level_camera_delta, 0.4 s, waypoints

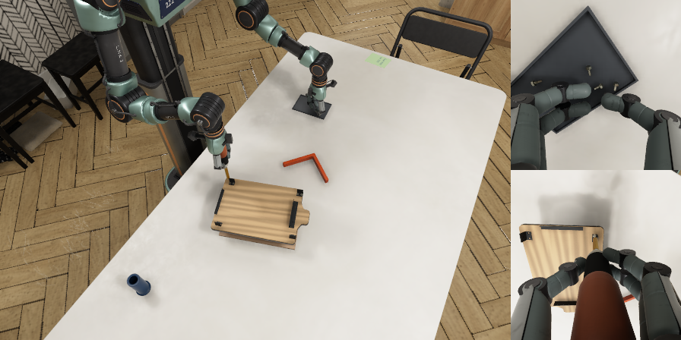R -146 854 614, 3 100 5, 12 -6 99, 18, tips 0 -18 145, 12 16 146, -12 18 146. L 202 1068 1018, 0 100 0, 36 0 -93, 11, tips 0 15 130, 12 -13 130, -12 -13 131. Base. Camera 1088, -4 83 56, 100 5 0

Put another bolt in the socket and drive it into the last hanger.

R500499500500500500485t500531484i500478490m500472486 L498518498500507500501t500500500i500500500m500500499 B500500500
